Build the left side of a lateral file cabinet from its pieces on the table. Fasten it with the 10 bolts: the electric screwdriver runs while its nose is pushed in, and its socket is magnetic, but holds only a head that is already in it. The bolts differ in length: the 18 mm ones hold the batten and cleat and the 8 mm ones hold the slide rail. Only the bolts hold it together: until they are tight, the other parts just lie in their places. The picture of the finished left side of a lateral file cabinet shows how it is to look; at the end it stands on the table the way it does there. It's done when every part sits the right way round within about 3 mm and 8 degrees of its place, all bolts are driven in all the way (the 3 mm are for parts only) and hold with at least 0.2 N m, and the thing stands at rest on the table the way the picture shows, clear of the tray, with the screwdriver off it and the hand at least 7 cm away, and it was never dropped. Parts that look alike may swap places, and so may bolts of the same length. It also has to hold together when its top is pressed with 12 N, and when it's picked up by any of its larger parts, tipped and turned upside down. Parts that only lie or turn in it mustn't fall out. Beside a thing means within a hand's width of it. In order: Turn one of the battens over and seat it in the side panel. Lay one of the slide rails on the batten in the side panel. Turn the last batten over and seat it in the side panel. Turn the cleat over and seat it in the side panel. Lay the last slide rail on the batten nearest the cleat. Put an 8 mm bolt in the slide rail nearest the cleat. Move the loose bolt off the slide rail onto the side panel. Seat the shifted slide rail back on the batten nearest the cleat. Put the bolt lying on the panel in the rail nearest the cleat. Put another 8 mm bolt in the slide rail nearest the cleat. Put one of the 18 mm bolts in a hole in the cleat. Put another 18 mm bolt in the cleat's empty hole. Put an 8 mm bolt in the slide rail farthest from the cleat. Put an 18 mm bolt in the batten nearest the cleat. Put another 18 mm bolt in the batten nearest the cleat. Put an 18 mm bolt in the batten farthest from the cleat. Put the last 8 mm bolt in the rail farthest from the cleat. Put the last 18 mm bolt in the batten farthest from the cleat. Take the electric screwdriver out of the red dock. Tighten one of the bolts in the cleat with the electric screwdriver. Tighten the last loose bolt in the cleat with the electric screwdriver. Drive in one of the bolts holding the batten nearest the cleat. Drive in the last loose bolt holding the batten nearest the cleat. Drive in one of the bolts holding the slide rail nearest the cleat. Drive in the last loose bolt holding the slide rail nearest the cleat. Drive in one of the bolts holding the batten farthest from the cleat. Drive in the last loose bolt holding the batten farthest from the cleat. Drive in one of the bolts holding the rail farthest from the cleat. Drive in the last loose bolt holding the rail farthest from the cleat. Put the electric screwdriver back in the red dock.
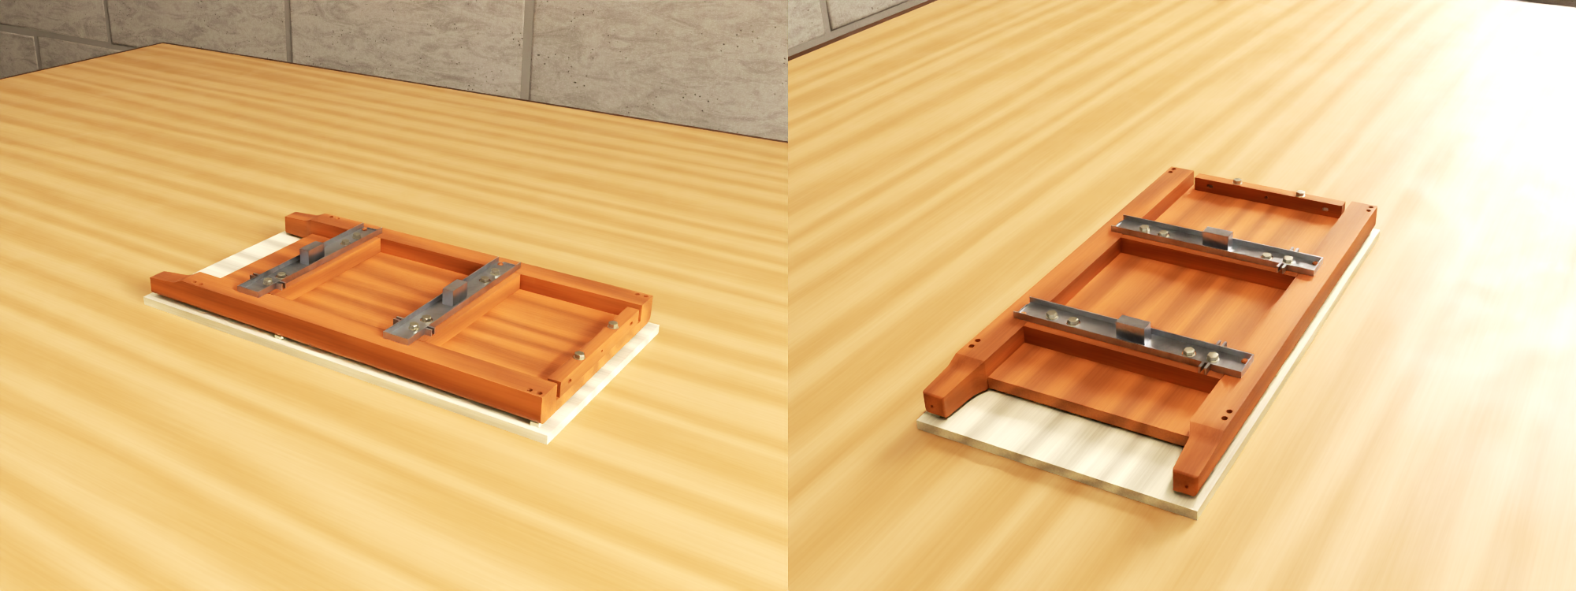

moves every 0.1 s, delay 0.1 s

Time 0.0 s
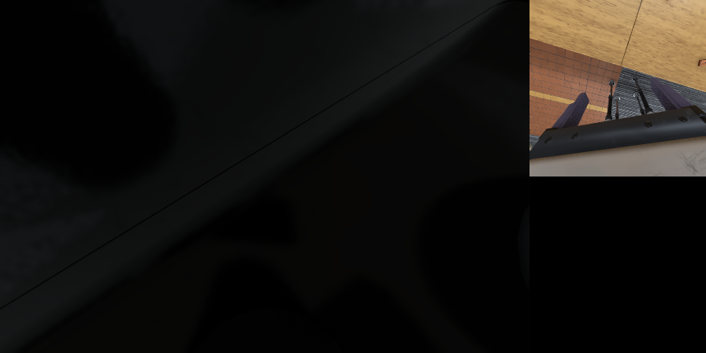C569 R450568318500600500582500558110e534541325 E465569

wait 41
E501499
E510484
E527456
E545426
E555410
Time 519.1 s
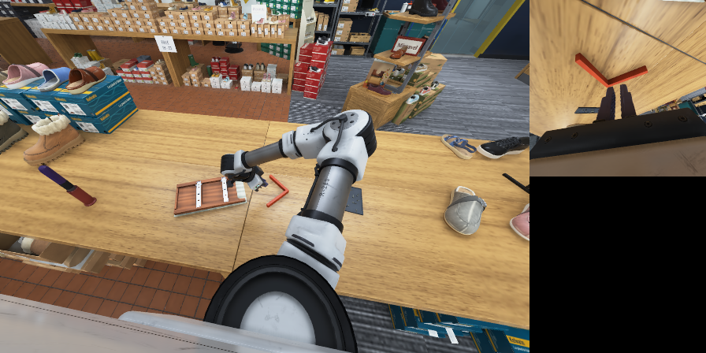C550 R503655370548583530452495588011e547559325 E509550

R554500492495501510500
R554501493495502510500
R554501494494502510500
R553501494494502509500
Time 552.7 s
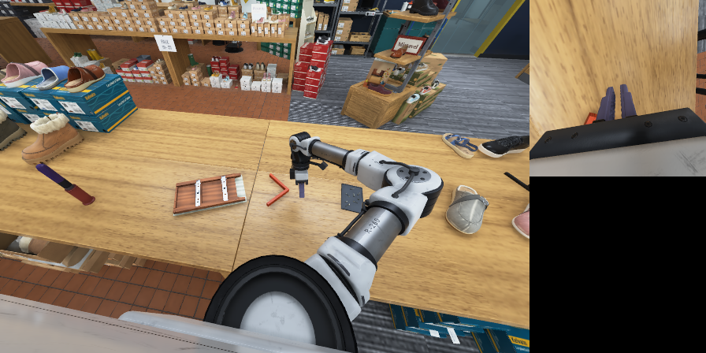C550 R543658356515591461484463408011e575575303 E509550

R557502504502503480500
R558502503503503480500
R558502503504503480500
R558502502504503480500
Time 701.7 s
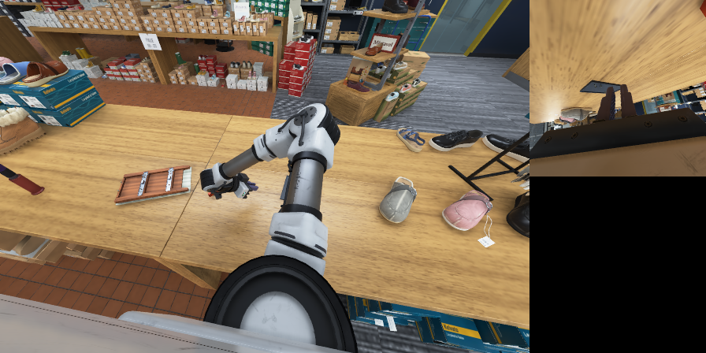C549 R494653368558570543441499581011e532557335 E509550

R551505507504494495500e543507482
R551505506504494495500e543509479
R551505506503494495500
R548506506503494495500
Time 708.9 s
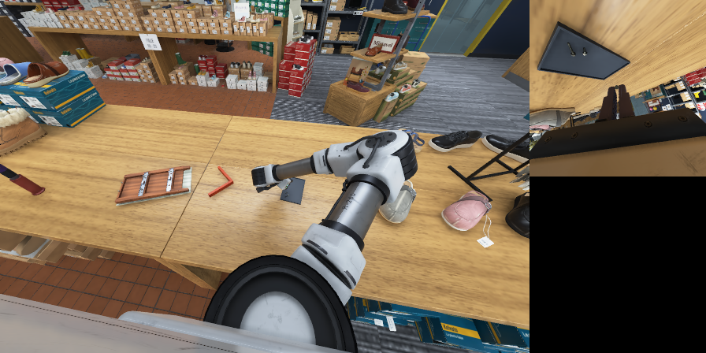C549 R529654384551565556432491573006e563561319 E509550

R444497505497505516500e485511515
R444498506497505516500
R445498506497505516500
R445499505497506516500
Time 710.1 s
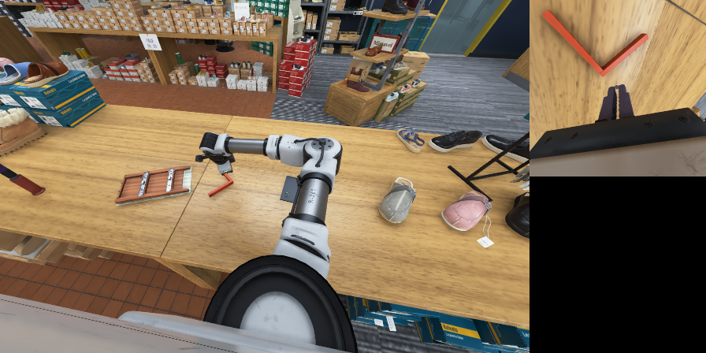C549 R459650390507594534470470590006e537579335 E509550

R446504505494507515500
R445503505494507514500
R444503505493507514500
R445502505493507514500
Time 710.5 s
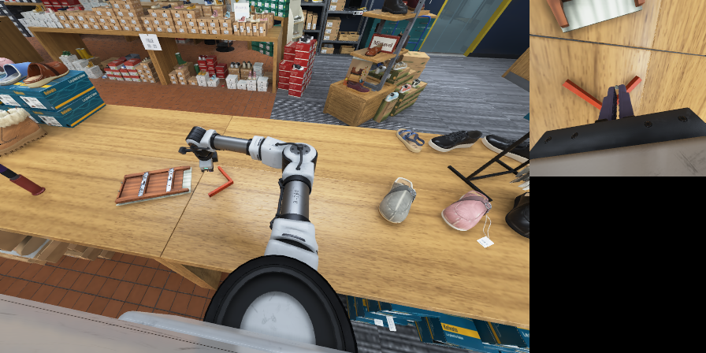C549 R436651392490596525485474595006e523586339 E509550

R445502505492507514500
R445502505492507513500
R444503505492507513500
R445505505492507513500
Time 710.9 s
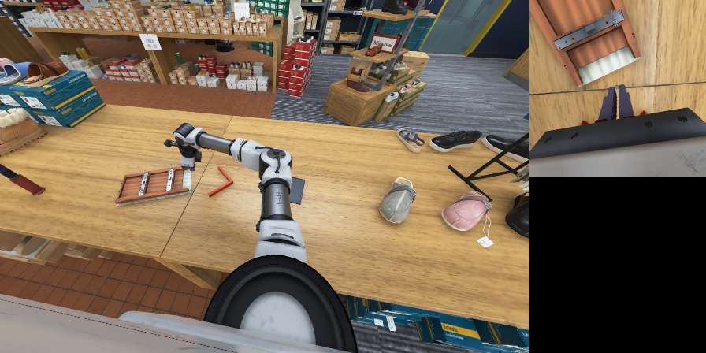C549 R413652394474595515499484599006e507592340 E509550

R448508505492506512500
R454511504493505511500
R465514503495504509500
R477514503497503506500
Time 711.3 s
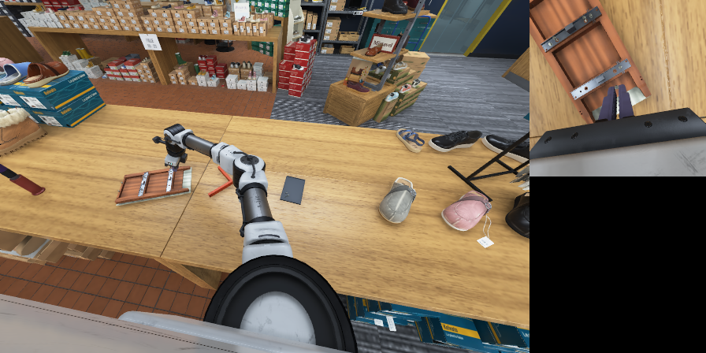C549 R392656395460591507509497600006e488596337 E509550

R489511502
R496507501500501501500
hold
hold
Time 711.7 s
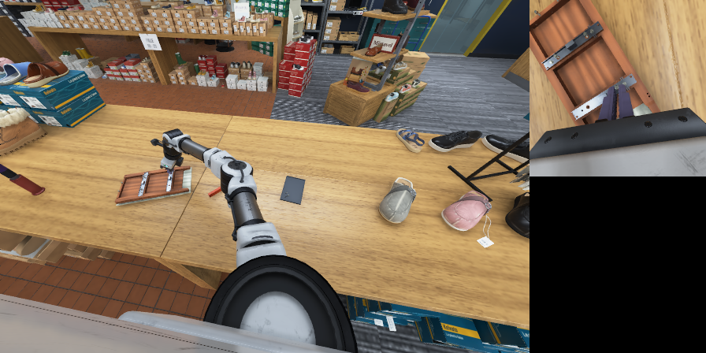C549 R386660396455589505512500599006e481598335 E509550

hold
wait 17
R501500500
hold
R501501501
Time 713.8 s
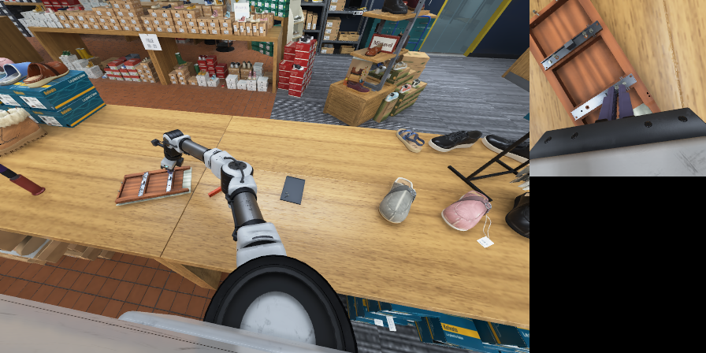C549 R386661396455589506513500599006e482599335 E509550

hold
R500500500
hold
hold
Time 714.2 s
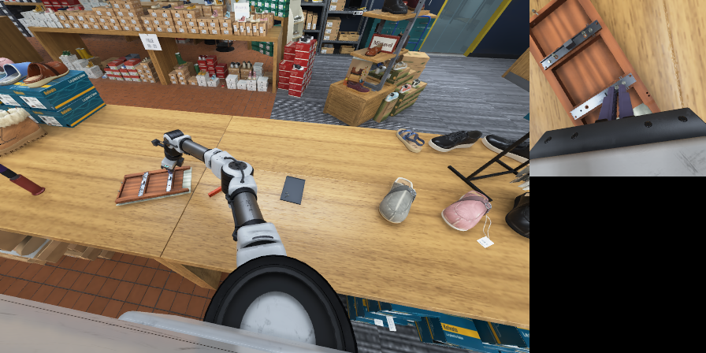C549 R386661396455589506513500599006e482599335 E509550

hold
R500501500
R499502499
R499503499
R500503499
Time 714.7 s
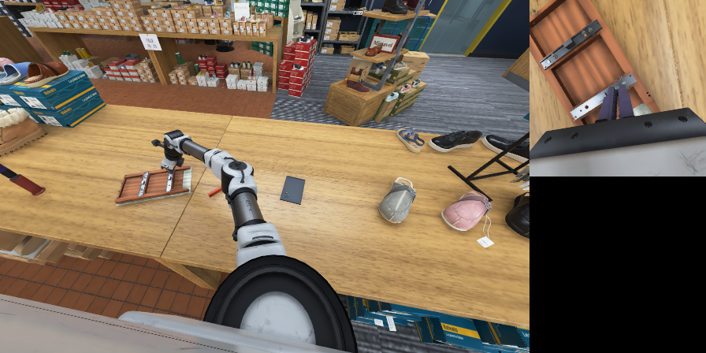C549 R386661396455589506513500599006e482599335 E509550

R500502500
R500502500
hold
R500502500
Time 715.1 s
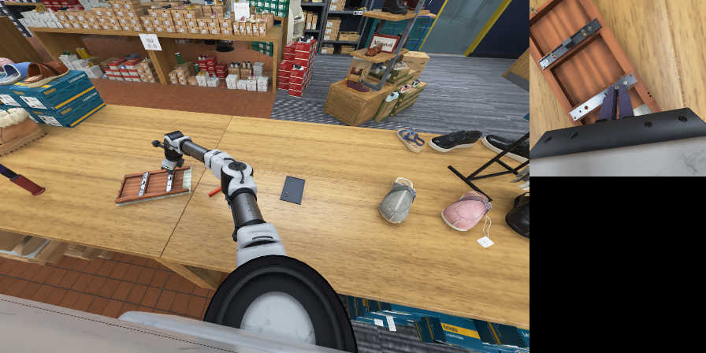C549 R386662396455589506513500599006e481599335 E509550

hold
hold
hold
hold
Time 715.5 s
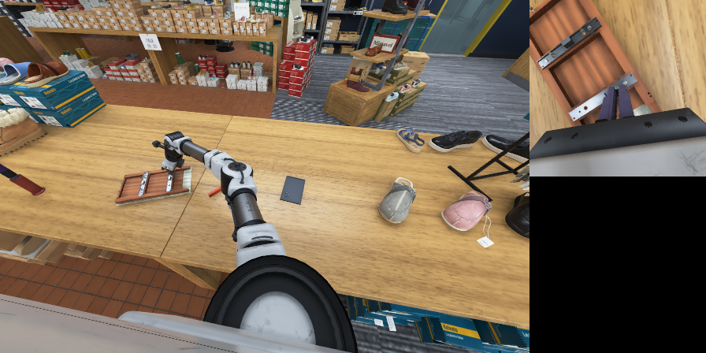C549 R386663396455589506513500599006e481599334 E509550

hold
hold
hold
hold
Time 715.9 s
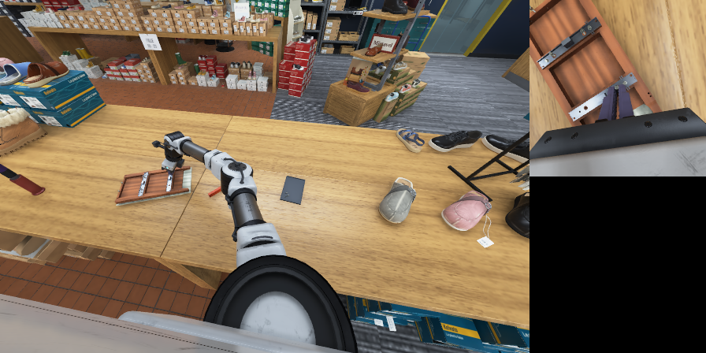C549 R386662396455589506513500599006e481599334 E509550

hold
R501500500
hold
R501501500
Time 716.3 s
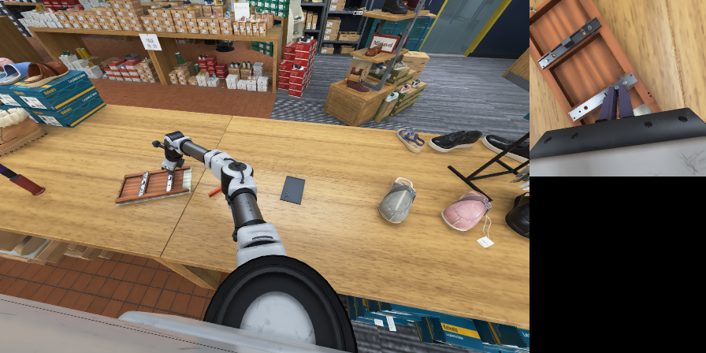C549 R386662396455589506513500599006e482599334 E509550

R500501500500500500515
R500501500500500500505
hold
hold
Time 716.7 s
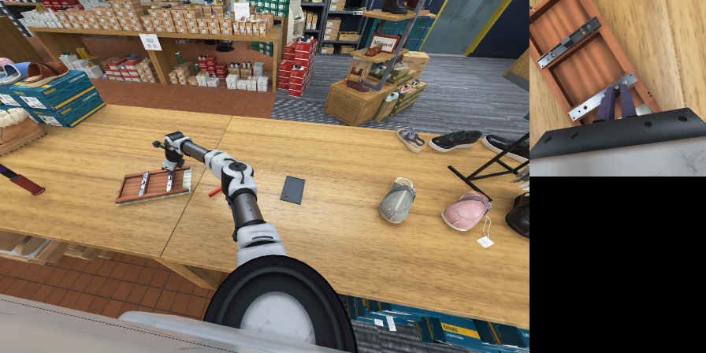C549 R386663396455589506513500599019e482600334 E509550

hold
hold
hold
hold
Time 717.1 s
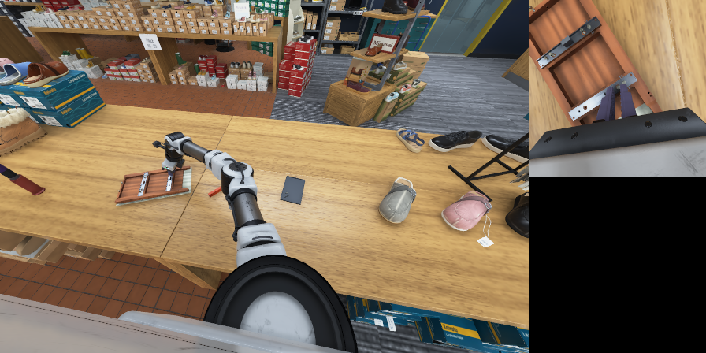C549 R386663396455589506513500599011e482600334 E509550

hold
hold
hold
hold
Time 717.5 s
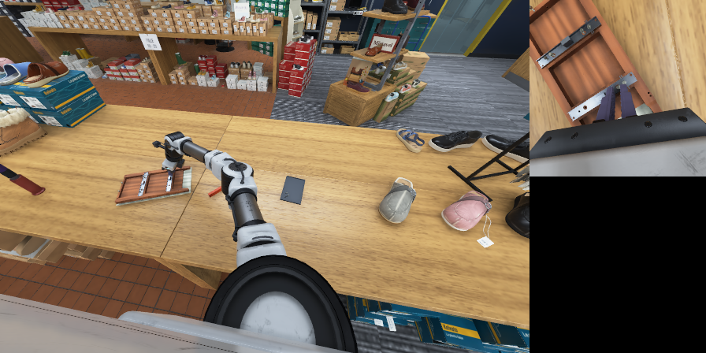C549 R386663396455589506513500599011e482600334 E509550

hold
hold
hold
hold
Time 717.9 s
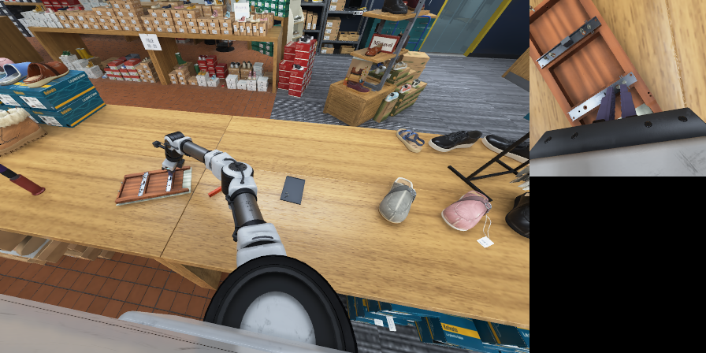C549 R386663396455589506513500599011e482600334 E509550

hold
hold
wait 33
R500499500
R500496500
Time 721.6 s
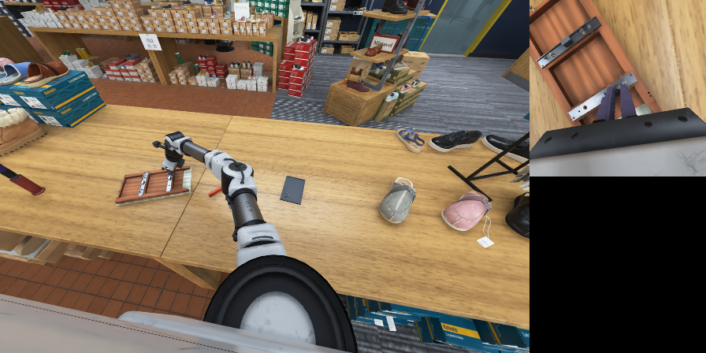C549 R386663396455589506513500599011e482600334 E509550

R501492500500499500500
R505488499502496499500
R512487497504492498500
R523489495507485497500
